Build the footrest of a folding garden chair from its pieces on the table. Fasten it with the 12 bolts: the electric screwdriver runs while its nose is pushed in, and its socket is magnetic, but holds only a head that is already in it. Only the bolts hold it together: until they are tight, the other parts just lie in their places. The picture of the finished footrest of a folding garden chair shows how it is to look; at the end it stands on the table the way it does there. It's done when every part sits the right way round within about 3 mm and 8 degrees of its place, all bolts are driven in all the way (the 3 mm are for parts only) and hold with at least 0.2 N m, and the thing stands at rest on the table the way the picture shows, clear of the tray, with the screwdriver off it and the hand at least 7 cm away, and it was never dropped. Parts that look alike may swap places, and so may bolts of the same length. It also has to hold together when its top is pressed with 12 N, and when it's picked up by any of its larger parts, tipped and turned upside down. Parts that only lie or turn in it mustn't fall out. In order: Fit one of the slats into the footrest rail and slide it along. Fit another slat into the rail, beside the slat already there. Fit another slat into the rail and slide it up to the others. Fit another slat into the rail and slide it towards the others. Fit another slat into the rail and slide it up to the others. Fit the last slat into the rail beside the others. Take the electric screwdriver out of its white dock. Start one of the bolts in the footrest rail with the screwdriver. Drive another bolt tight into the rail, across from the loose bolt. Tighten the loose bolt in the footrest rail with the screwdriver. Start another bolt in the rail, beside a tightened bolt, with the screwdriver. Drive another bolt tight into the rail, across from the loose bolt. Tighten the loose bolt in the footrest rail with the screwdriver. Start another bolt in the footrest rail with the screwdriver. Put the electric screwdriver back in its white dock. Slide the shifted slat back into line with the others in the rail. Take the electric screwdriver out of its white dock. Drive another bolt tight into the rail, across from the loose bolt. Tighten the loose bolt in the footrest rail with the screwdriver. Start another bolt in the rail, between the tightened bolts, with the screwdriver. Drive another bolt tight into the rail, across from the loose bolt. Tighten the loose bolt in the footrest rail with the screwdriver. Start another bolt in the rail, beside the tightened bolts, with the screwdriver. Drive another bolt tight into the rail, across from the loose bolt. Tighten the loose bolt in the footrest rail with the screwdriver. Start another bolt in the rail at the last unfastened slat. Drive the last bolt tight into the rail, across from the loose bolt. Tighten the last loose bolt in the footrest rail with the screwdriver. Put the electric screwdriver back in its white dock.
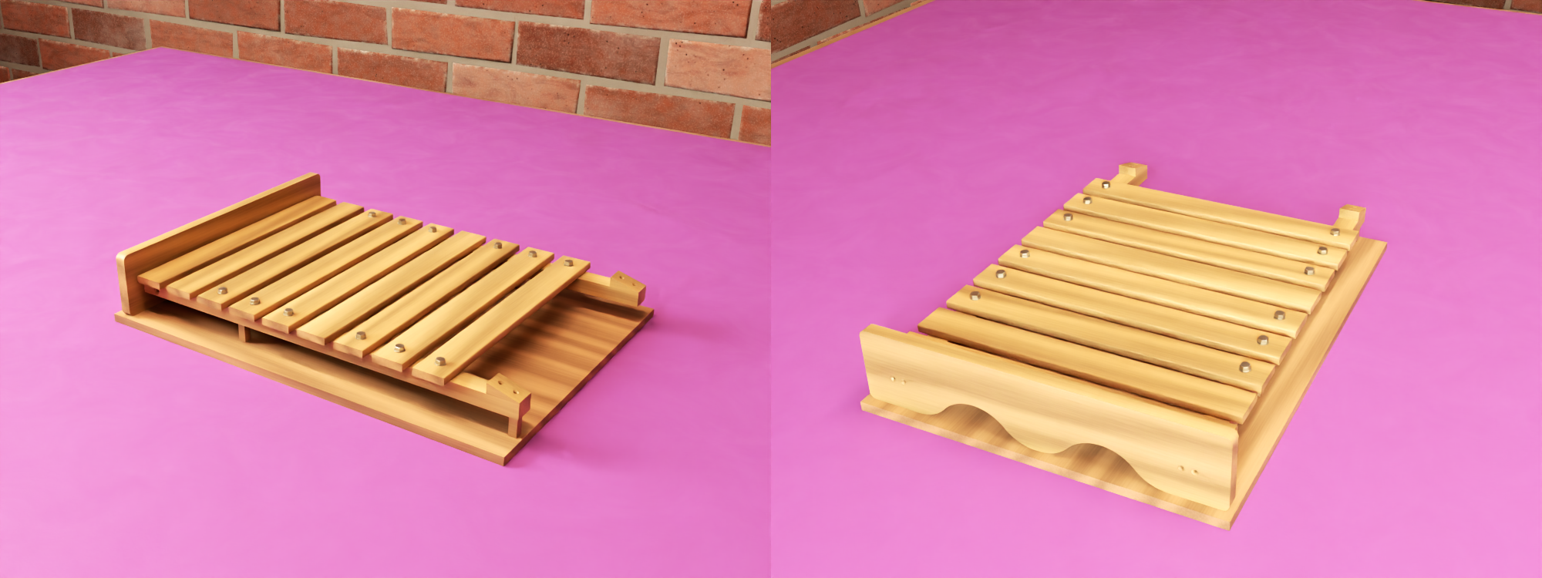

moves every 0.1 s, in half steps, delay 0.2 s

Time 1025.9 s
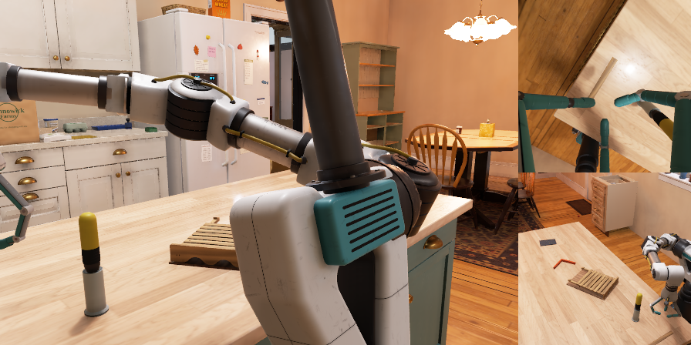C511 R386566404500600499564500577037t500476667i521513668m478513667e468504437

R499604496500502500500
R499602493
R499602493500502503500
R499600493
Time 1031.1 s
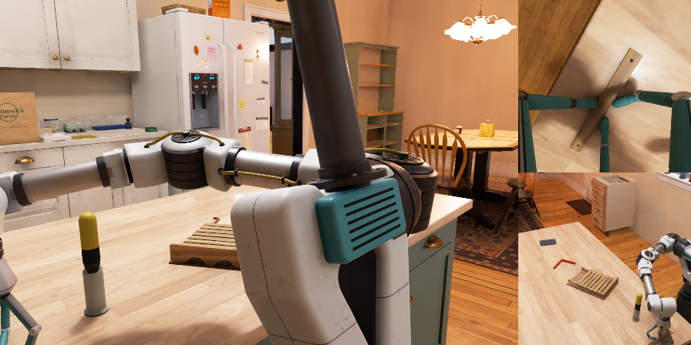C511 R386612402500600499566501576028t500479668i517511668m483511667e465526441

Rt500506498i497497498m503498498
R502504499t500505498
R502504499m503497499
hold
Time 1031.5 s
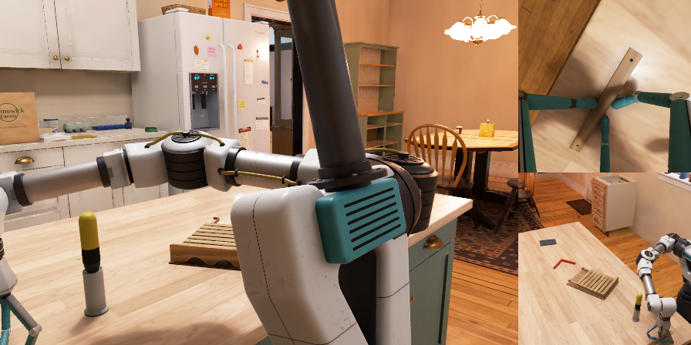C511 R386612402499600499566501575025t500480666i515510667m485510666e465527441

hold
R502504499
Rm501497499
R502506499
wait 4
Rm501496499
hold
Re498524501
R502502499
R502494499
R503484497i498496498
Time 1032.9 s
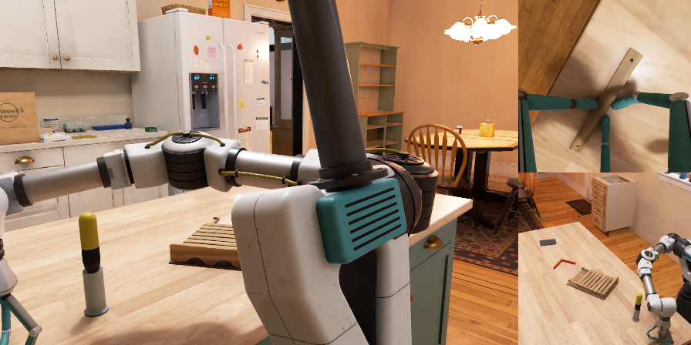C511 R386612402499600499566501576024t500480666i515510667m486510666e465529442

R503466497
R503446497t500504499i498497499m502498499
R502420499
R502400499500502500500
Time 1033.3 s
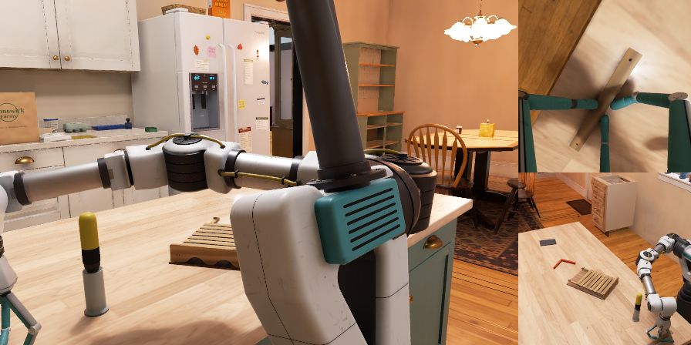C511 R386610402500600499565501576022t500481667i514509666m486509666e465528442

R502386499i499498499
R500380497
R499378496
R499378496
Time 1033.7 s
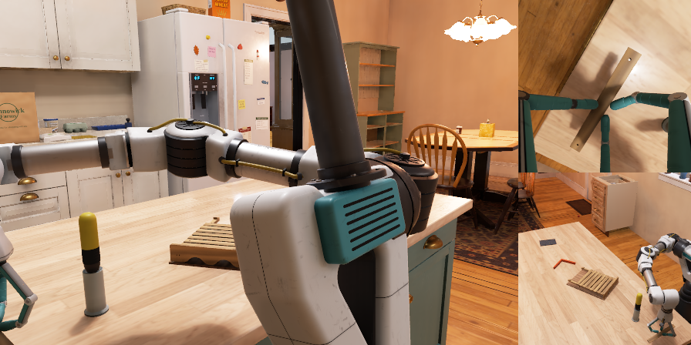C511 R386593402499600499566501575022t500481667i514509666m486509666e467517441

R500376497
R502376499
R503374497
R503378497
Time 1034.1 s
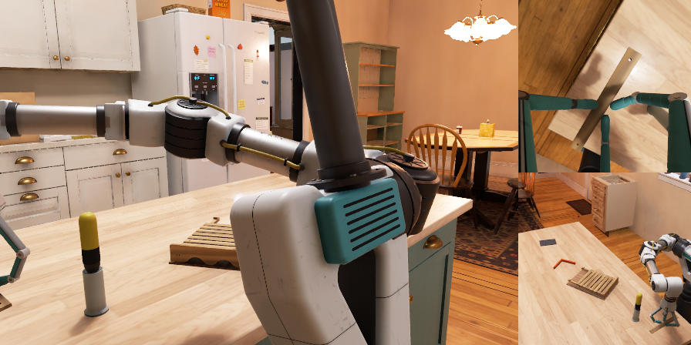C511 R385572402499600499566501575022t500481667i514509666m486509666e467508437

R503390497
R503410500
R502436499
R502460499
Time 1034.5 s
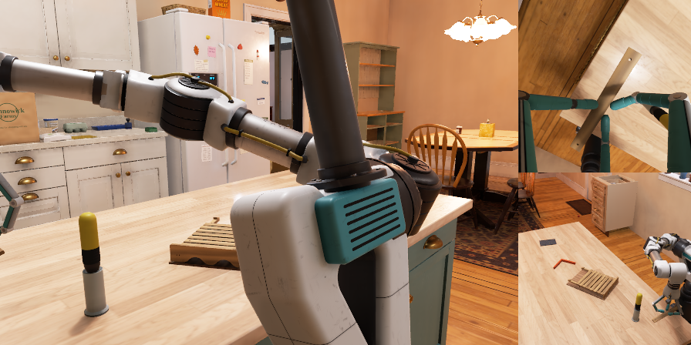C511 R385555402499600499566501575022t500481667i514509666m486509666e468501432

R502478499
hold
hold
hold
